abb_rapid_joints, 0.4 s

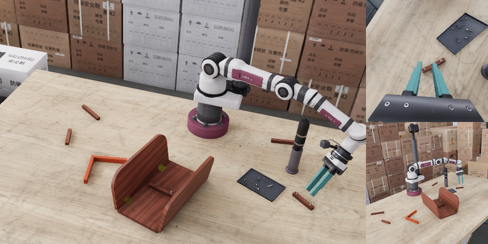R joints -68 79 29 -70 109 -67, 321 424 67, 43 -45 -78, -89 -35 -29, 26. Camera 1606 226 1195, -79 -16 -59, -25 97 7
MoveAbsJ [-67.9,79.2,29.2,-69.8,108.9,-67.3], vmax, fine, tool0;
g_MoveTo 26.0;

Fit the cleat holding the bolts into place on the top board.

MoveAbsJ [-61.2,72.7,37.3,-49.9,99.9,-46.0], vmax, fine, tool0;
